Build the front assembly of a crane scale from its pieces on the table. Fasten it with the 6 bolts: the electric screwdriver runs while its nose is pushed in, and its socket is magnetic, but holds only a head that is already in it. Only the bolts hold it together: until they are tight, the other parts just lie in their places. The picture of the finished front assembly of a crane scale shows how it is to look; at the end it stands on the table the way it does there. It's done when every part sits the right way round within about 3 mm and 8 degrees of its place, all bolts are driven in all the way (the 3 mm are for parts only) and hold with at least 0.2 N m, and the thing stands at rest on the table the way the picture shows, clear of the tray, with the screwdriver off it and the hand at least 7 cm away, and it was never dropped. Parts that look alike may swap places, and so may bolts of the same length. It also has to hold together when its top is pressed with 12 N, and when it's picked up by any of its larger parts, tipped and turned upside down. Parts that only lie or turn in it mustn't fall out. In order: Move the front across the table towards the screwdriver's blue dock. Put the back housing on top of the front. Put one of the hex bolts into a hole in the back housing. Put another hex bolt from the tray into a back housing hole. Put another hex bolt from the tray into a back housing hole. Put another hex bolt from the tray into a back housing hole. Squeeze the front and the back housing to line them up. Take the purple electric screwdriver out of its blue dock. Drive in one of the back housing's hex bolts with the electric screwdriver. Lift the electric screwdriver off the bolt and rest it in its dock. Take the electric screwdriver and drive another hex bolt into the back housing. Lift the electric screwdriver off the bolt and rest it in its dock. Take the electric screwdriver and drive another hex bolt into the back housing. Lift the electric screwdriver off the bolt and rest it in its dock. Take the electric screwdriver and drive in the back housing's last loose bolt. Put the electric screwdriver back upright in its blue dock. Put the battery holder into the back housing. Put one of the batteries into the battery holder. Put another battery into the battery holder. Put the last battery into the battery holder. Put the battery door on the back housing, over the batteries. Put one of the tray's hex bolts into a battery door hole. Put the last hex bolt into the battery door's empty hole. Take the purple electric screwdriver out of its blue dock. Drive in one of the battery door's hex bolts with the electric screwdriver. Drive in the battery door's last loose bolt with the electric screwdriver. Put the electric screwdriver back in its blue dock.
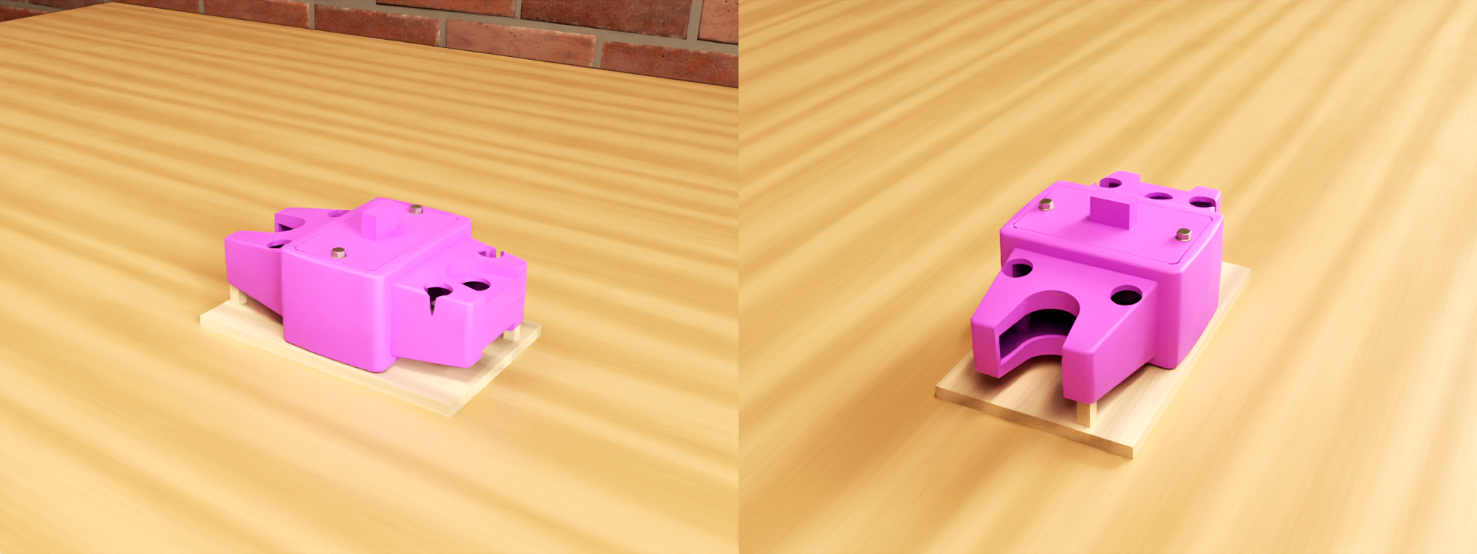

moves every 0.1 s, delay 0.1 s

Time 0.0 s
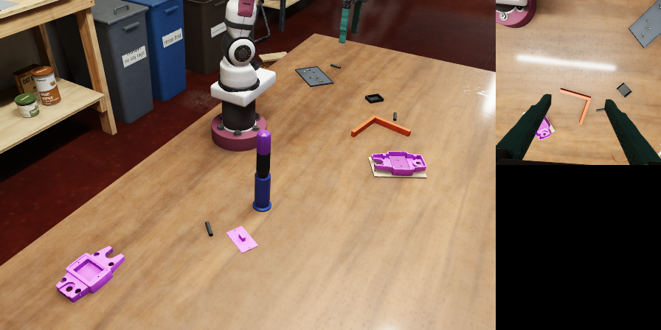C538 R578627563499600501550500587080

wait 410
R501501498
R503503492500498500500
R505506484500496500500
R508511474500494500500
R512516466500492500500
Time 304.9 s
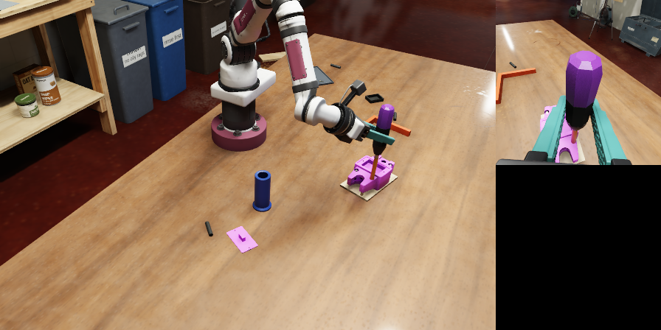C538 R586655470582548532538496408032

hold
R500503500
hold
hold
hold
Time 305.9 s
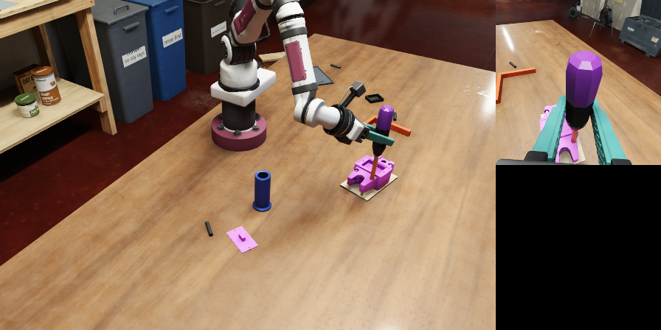C538 R586656470582548532538496408032

hold
hold
hold
hold
hold
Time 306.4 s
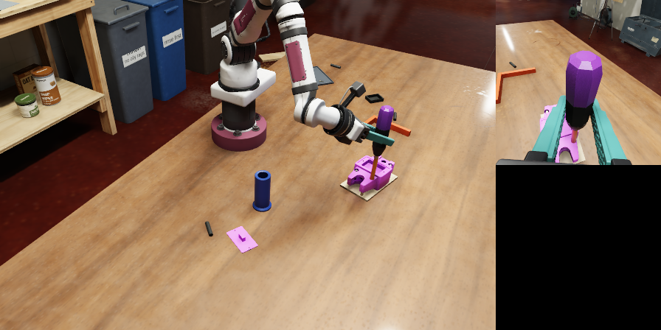C538 R586656470582548532538496408032

hold
hold
hold
hold
hold
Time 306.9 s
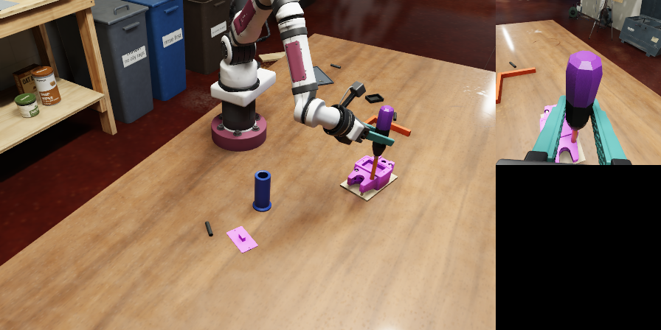C538 R586656470582548532538496408032

hold
hold
hold
hold
hold
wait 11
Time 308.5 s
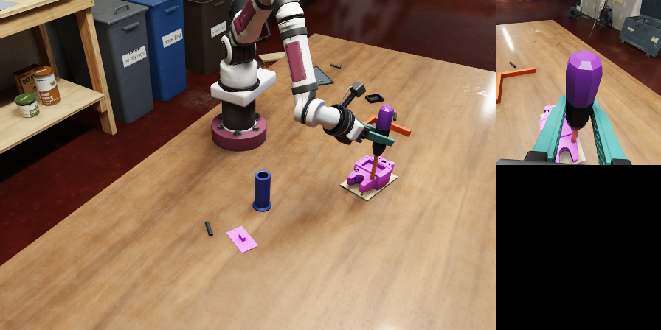C538 R586656470582548532538496408032

hold
hold
hold
hold
hold
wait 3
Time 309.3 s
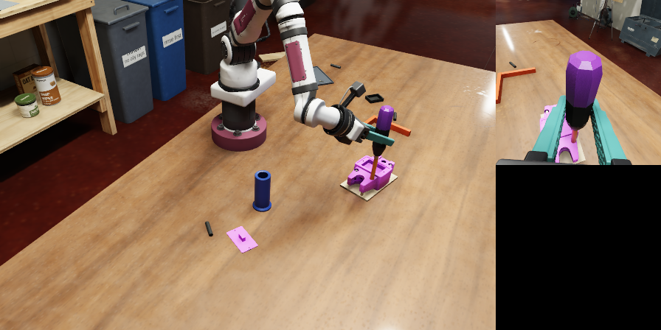C538 R586656470582548532538496408032

hold
hold
hold
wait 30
R500503500
R500505500
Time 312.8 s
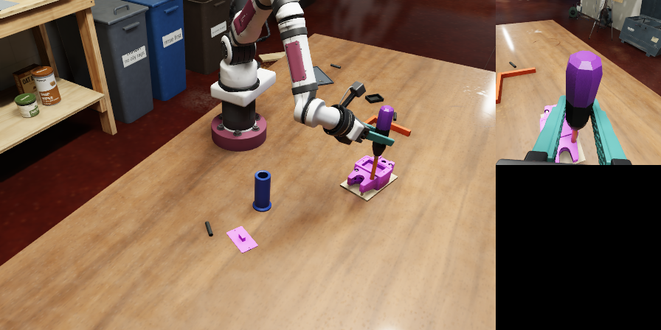C538 R586656470582548532538496408032

R500506500
hold
R500505500
R501506500
R501507501
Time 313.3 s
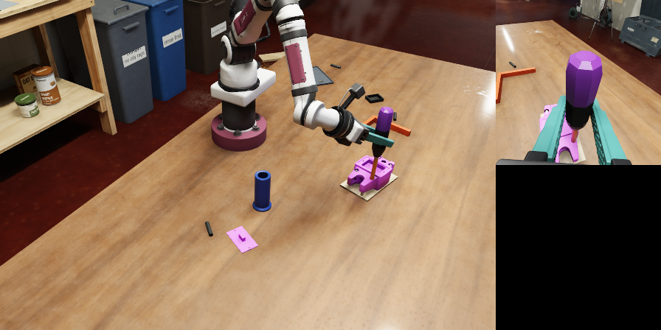C538 R586656470582547532538497408032

R500507501
R500507501
hold
R501508501
hold
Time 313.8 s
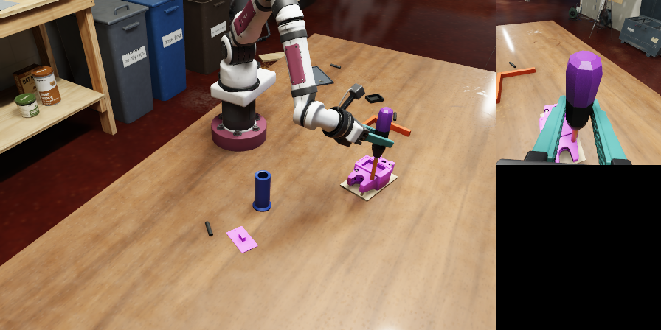C538 R586657470582547532538497408032

hold
hold
hold
hold
hold
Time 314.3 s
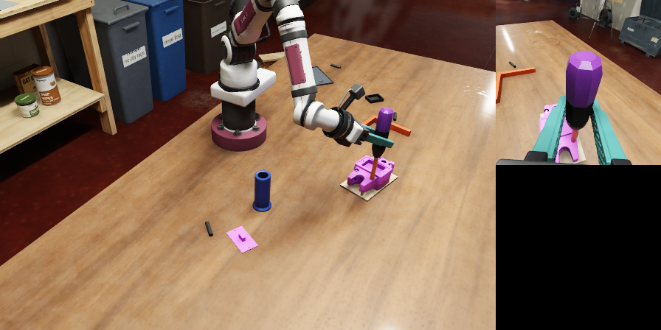C538 R586657470582547532538497408032

hold
hold
hold
hold
R501507501
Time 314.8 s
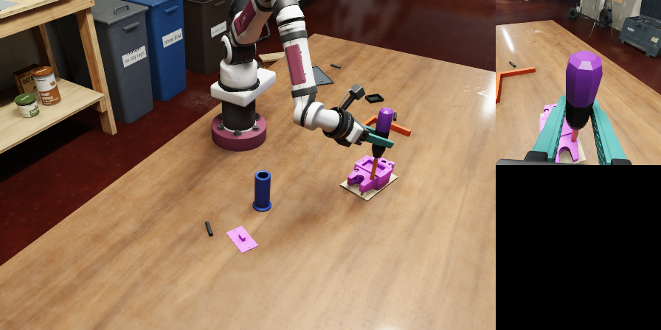C538 R586657470582547532538497408032

hold
R500508501
hold
hold
R501507501
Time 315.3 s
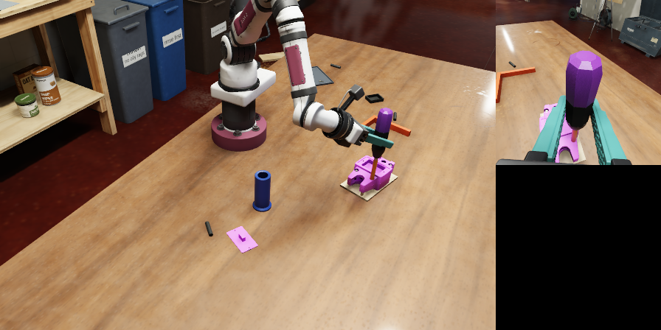C538 R586657470582547532538497408032

hold
R501508501
hold
hold
hold
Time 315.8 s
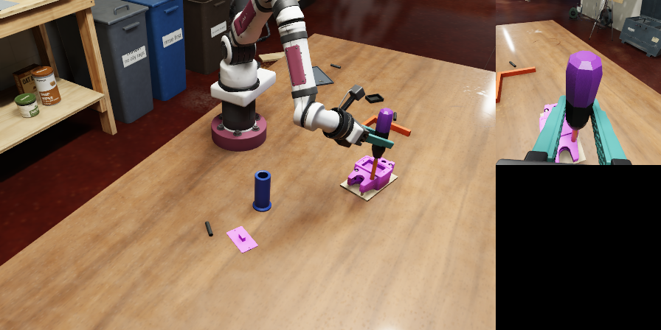C538 R586657470582547532538497408032

R501507501
hold
hold
hold
hold
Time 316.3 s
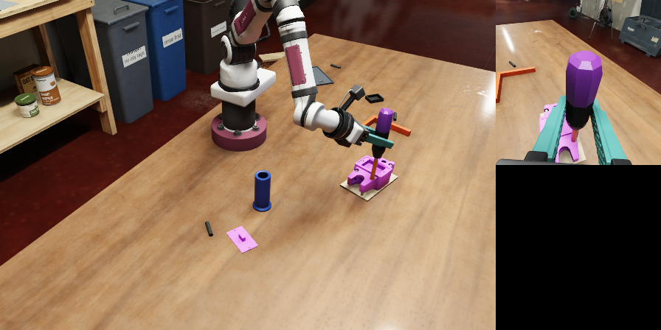C538 R586657470582547532538497408032

hold
R500508501
hold
hold
R501507501
hold
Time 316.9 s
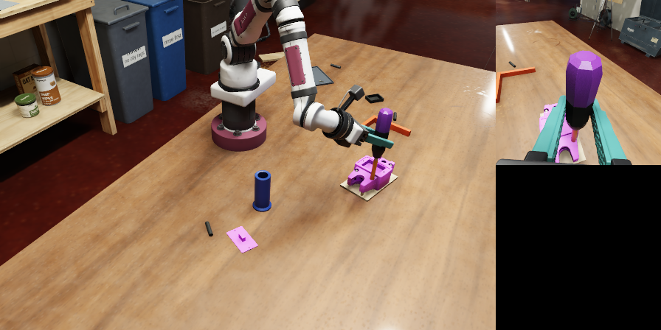C538 R586657470582547532538497408032

R501508501
hold
hold
hold
hold
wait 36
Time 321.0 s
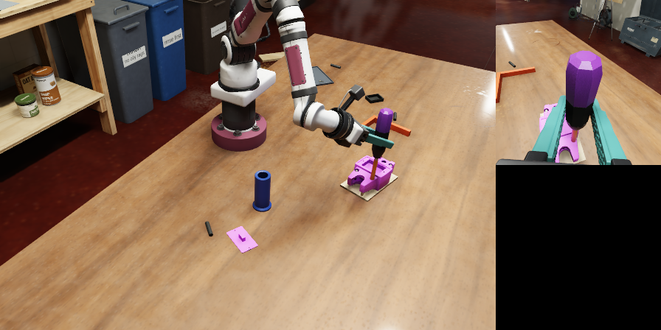C538 R586657470582547532538497408032

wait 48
R500507501
R500503501
R500499501
R500497501
R499497501500500500500
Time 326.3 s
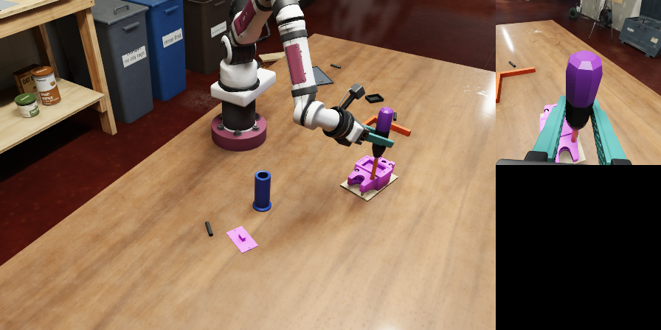C538 R586656470582547532538496408032

R497498500501500498500
R497498499501500497500
R497499499501500497500
R497499499502500498500
R498499499
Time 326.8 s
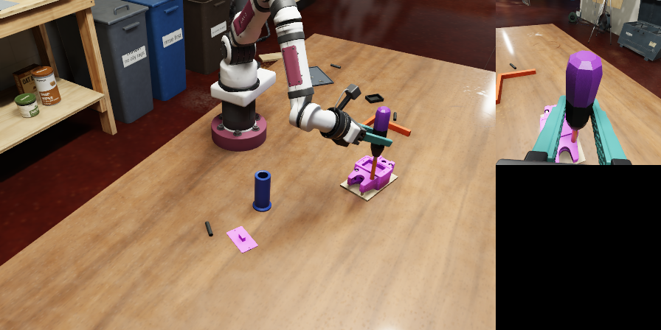C538 R585656470584544533538496408032

R500499499500500499518
hold
hold
hold
hold
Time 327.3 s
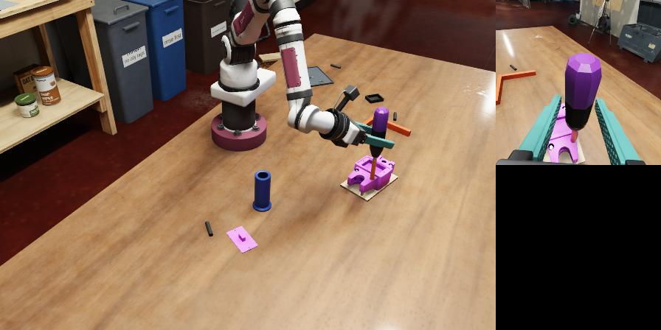C538 R585656470584543533538496408050

hold
hold
hold
hold
hold
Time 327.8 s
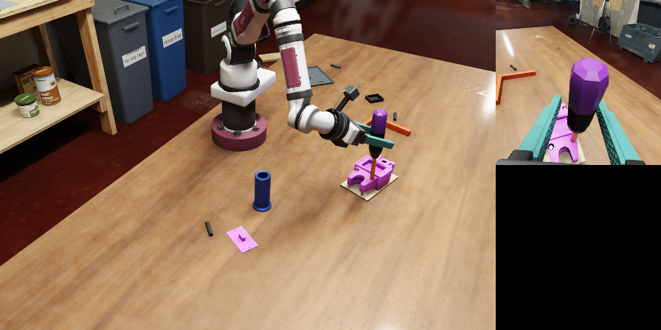C538 R585656470584543533538496408050

hold
hold
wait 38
R501505501
R502512501501500500500
R505523502502500499500
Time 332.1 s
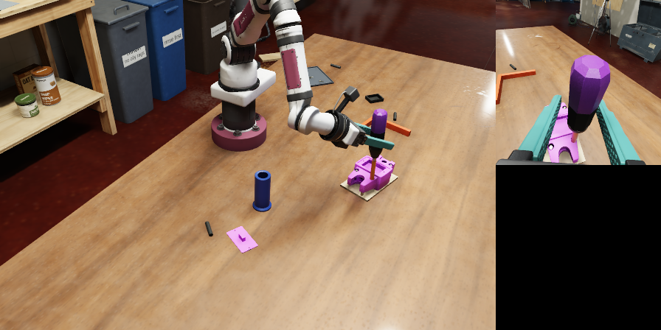C538 R585657470584543533538496408050

R508534503502500498500
R510540503502500498500
R510541504
R508535504
R505525502500500500500
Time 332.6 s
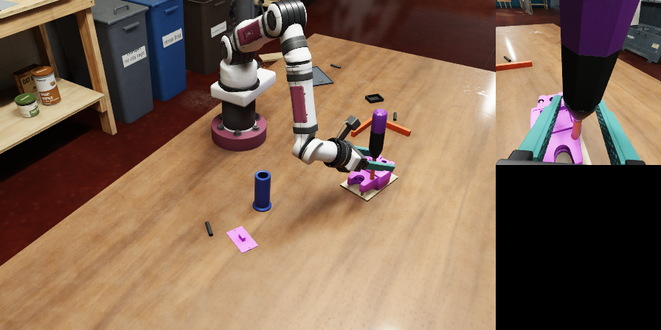C538 R590676472585539535539498408050

R503514501
hold
hold
R500500500500501500465
R500500500
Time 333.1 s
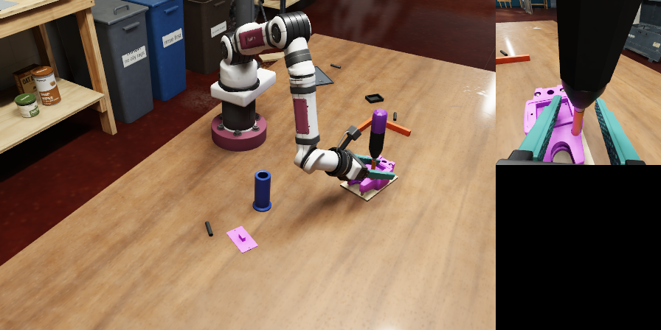C538 R591681472585539535539498408050

hold
hold
hold
hold
hold
R500502500
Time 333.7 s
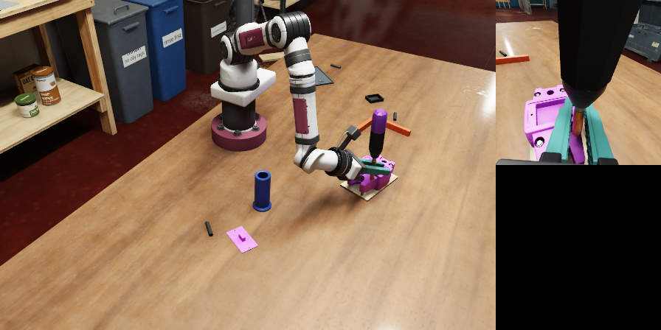C538 R591681472585539535538498408015

R500505500500500500485
R500505500
hold
hold
hold
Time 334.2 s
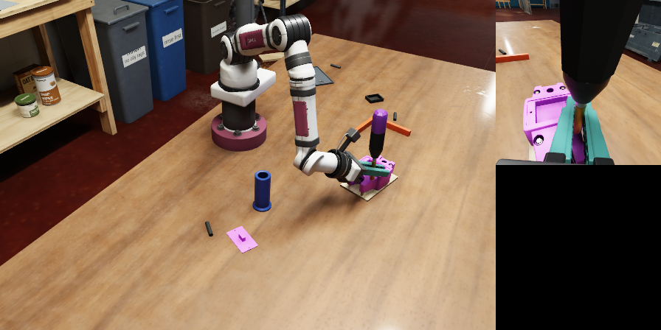C538 R591682472585539535538498408010

hold
hold
hold
hold
hold
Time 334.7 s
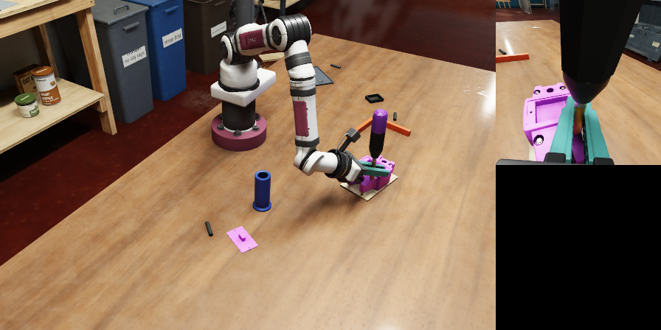C538 R591682472585539535538498408010

hold
R500501500499500501500
R500501500499500502500
R501501500499500504500
R500500500498500506500
R500500500497500506500
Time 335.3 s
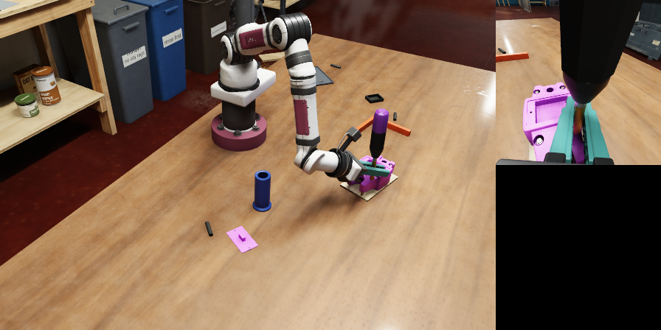C538 R591683472584541534538498408010

R500500500497500506500
R500500500498500505500
R500500500498500505500
R500500500498500504500
R500500500498500503500
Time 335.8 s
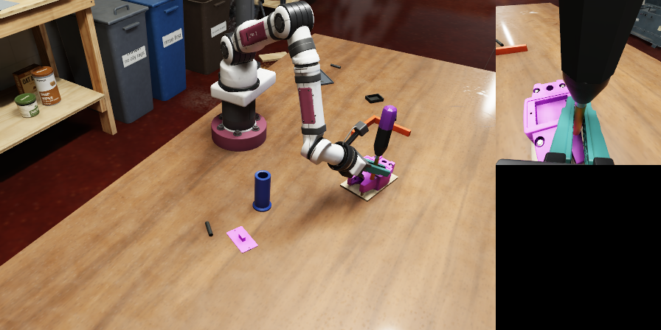C538 R591683472580551532538499408010

R500497500
R500493500
R500487500
R501484500
R501484500
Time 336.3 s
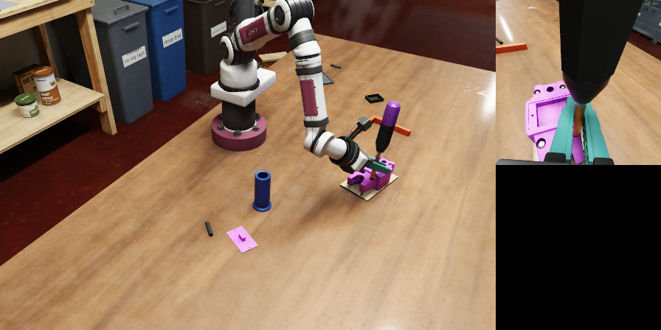C538 R591680472578554531538498408010

R501487500
R501492500
hold
hold
R499499500
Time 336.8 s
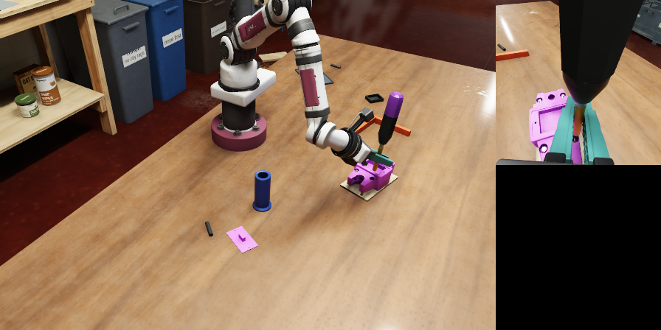C538 R592675472578554531538498408010

hold
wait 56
R499498500
R496493499
R491488498500501500500
R480485495501503499500
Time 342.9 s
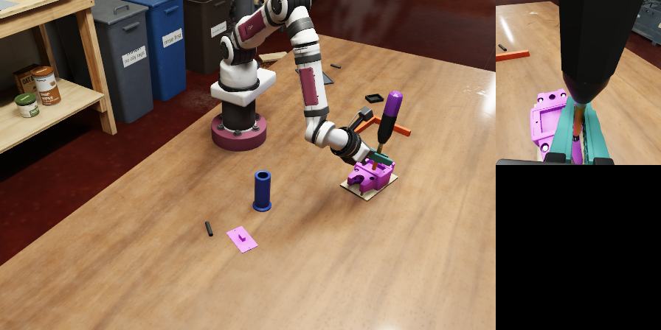C538 R590673472578554531538498408010

R468483492501505499500
R459482491501507498500
R454483490501507498500
R453485488501507498500
R452486488501507499500
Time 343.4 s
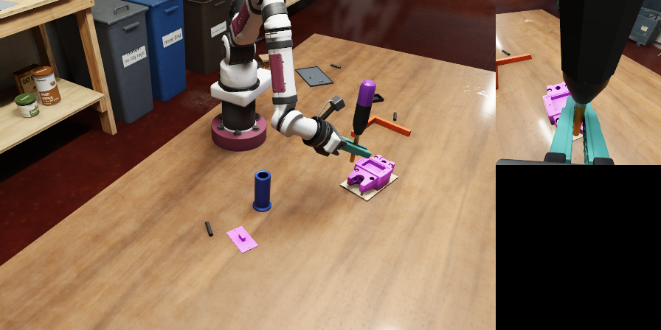C538 R573665468583550523528497404010

R451488488501508499500
R450490488501508499500
R450493488500507499500
R450496488500507499500
R450499489500508498500
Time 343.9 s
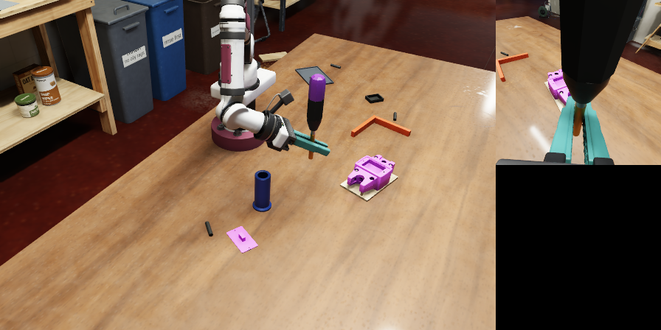C538 R546659462588546510514497401010

R450502489500508498500
R452506488500507498500
R460510489501506496500
R477514494500504492500
R492516498500502489500
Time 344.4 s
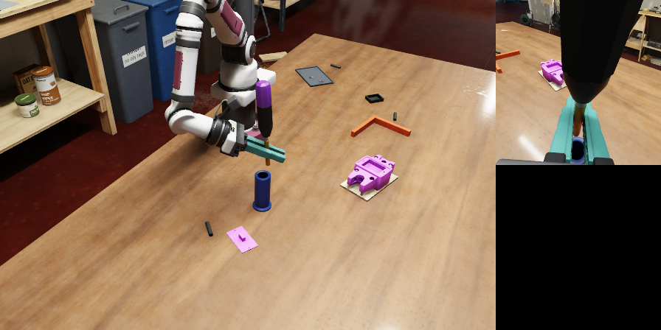C538 R521660457592539498500496400010

R499515499500501488500
R500512500500500489500
R499509500500500489500
R499506500500500489500
R499505500499501490500
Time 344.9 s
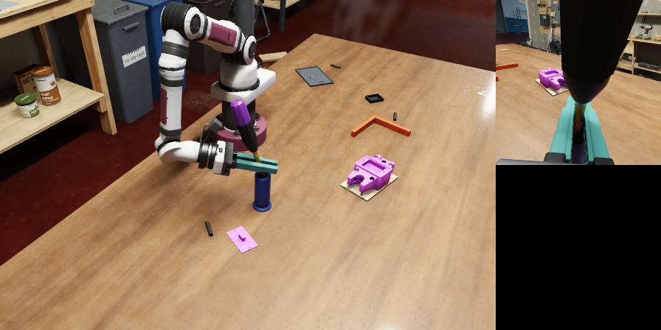C538 R519667456598517497497496400010

R499504500499501491500
R499503500500500492500
R499502499500500493500
R500501500500500495500
R500500500500500496500
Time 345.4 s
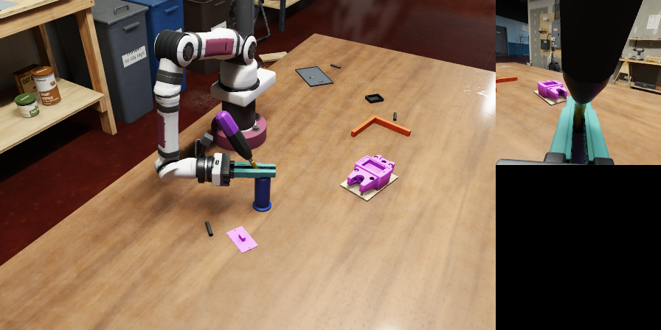C538 R519670456600499496496496400010

hold
hold
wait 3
R499501500500500501514
R499501500500500501505
hold
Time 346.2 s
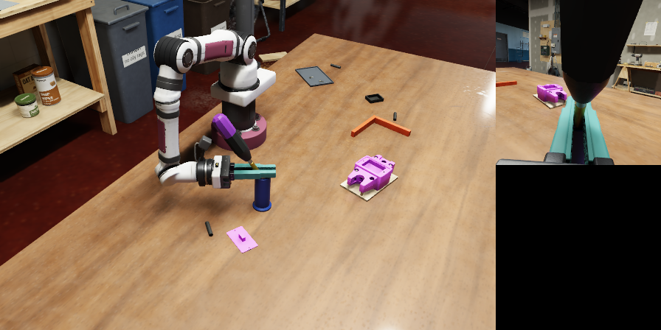C538 R519670456600495496496496400010

R499500500500500500500
R500500500500500500529
hold
hold
hold
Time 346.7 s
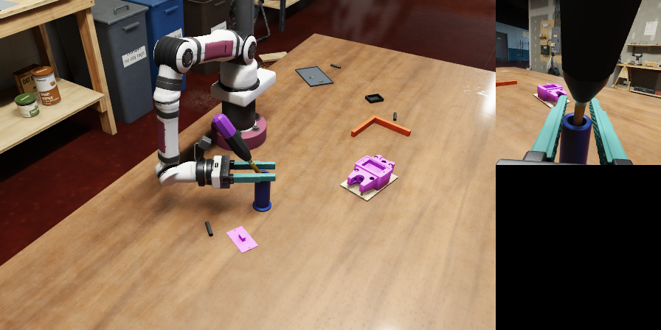C538 R518670456600496496496496400041

R499499500500500500514
R496495500
R492489501500500500518
R486483501
R480478501
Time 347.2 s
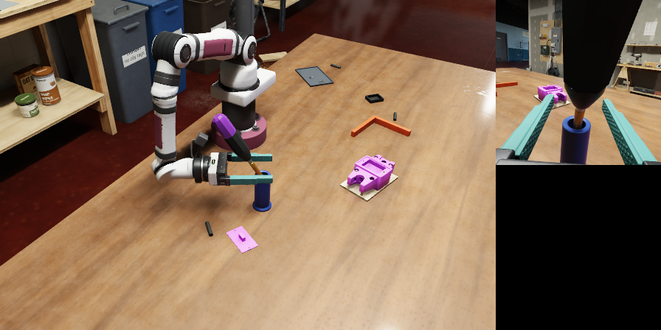C538 R516667456600496496496496400075

R474473501
R471471501
R473473501
R477478500
R484485500
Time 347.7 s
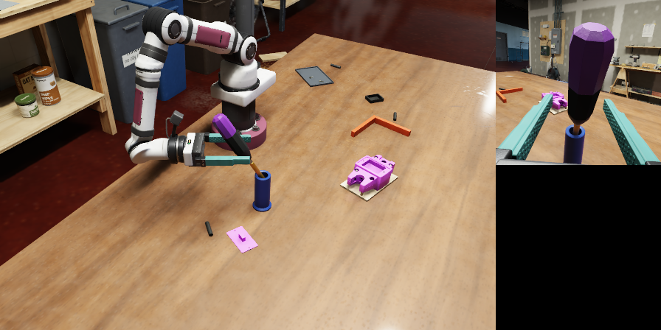C538 R502653457600497496496496400075

R490491500
R495495500
hold
hold
hold
hold
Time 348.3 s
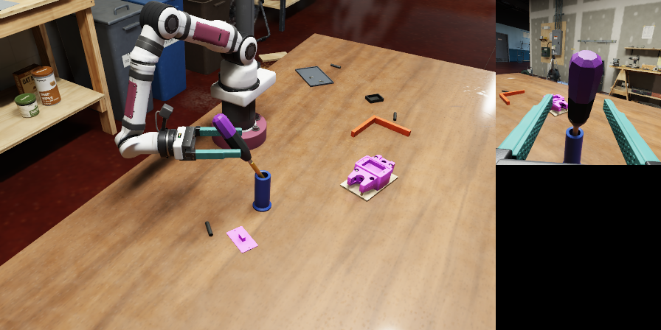C538 R498649457600496496496496400075

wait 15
R500500500500500500476
R500500500500499501500
R501500500499498501470
R501500499499497500500
R501500499499497500500
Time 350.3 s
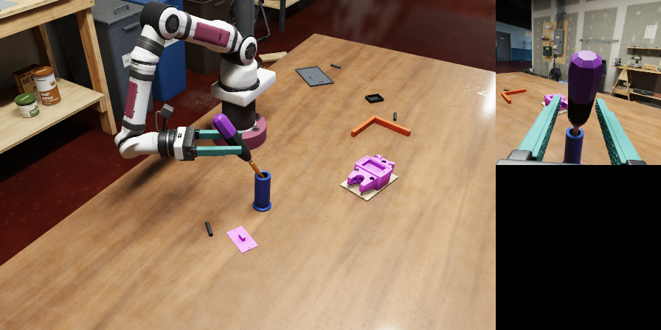C538 R499649457600497498498496400046

hold
hold
R500500500500500500460
R500500500500500500460
R500500500500500500468
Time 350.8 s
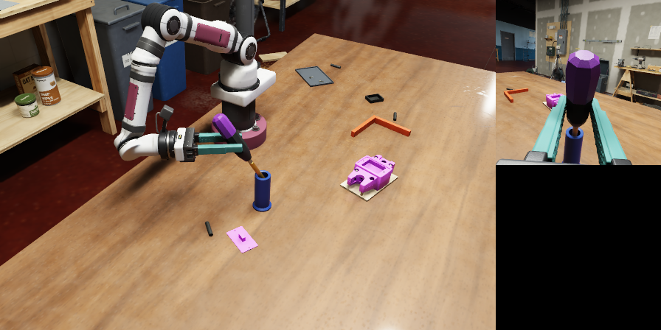C538 R499649456600497501500495400032

hold
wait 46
R501498500500500502500
R503496500501501504500
R506492500501502507500
R508488500501503510500
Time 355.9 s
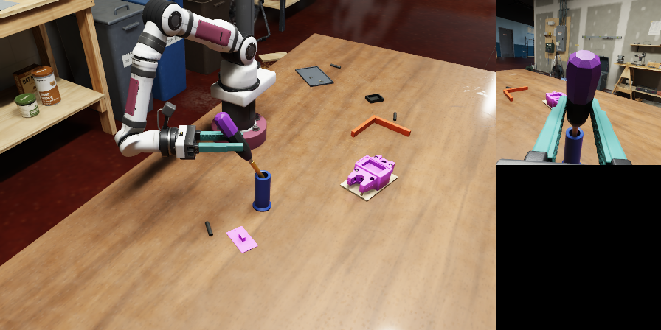C538 R500648456600501499499496400032

R511482500501503513500
R513476500501501516500
R519474503500498515500
R527475507500495512500
R536481511500492508500
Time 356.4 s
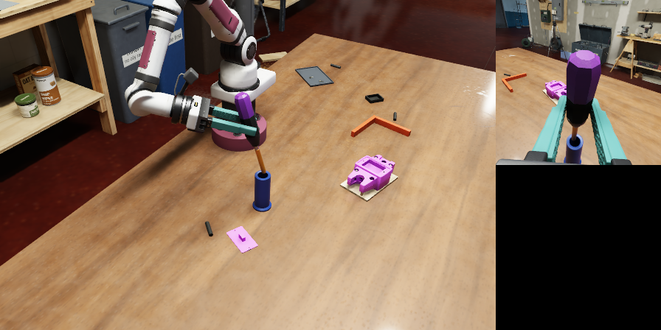C538 R508638457596527498499496400032

R542487514499490505500
R546492516499488503500
R547495517500488503500
R547498517500488503500
R547500516499488503500
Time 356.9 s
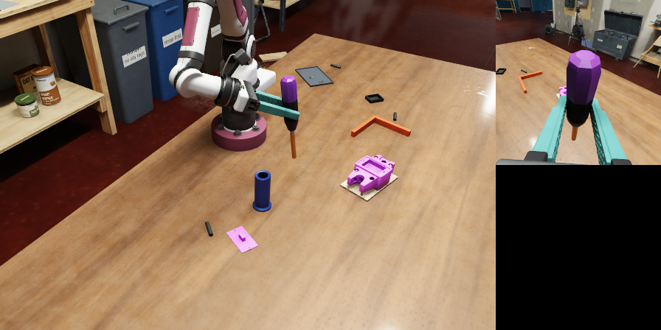C538 R531633465591538516519497402032

R547502516499488503500
R546504516499488503500
R546507516499488502500
R546510516498488502500
R545512515498488503500
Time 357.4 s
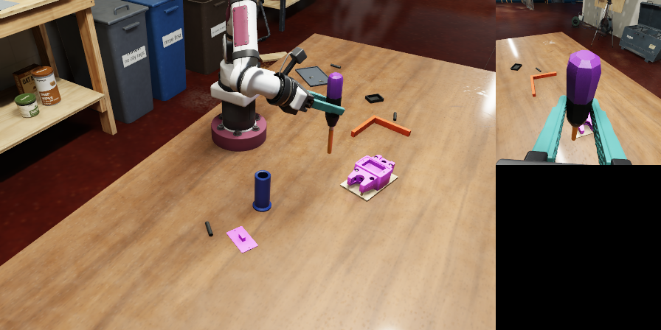C538 R557636473582544536541497409032

R544514514498489503500
R537519512499491502500
R526525509499494501500
R514524505499497500500
R506518502
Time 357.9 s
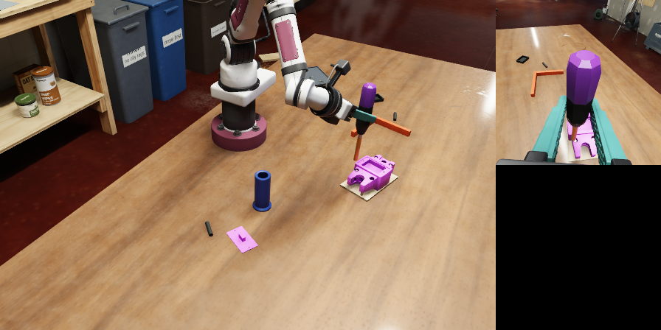C538 R576647480573549548556497417032

R501511501
hold
hold
hold
hold
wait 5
